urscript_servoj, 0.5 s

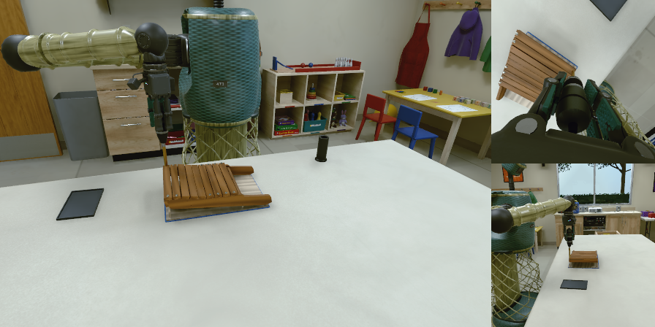R joints 93 54 97 126 97 97 -46, 583 -180 222, 0 0 -100, -88 -48 0, 35. Torso joints 587. Base. Camera 1463 4 517, -89 8 -45, 8 100 2
servoj([1.6198, 0.9458, 1.6920, 2.1976, 1.6918, 1.6892, -0.8068])
rq_move(175)
set_torso([0.587])
set_base([0.000, 0.000, 0.0000])

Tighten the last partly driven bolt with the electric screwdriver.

servoj([1.6542, 0.9521, 1.6553, 2.1987, 1.7052, 1.6675, 0.2066])
rq_move(197)
set_torso([0.585])
